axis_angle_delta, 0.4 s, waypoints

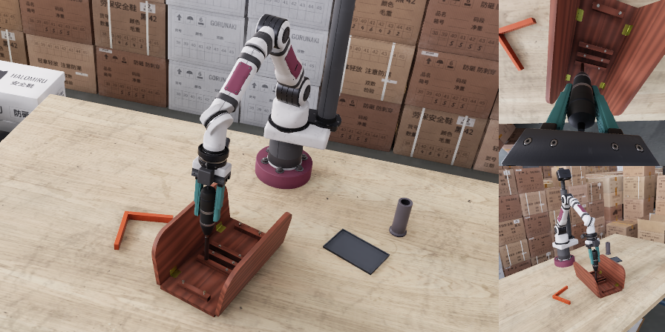R 461 -101 181, 13 -1 -99, 14 99 0, 37. Camera 1606 226 1195, -79 -16 -59, -25 97 7

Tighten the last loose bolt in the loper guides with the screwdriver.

position: 0.1 0.2 -0.1; rotation: -1.00 0.04 -0.06 0.5; gripper: 2.8
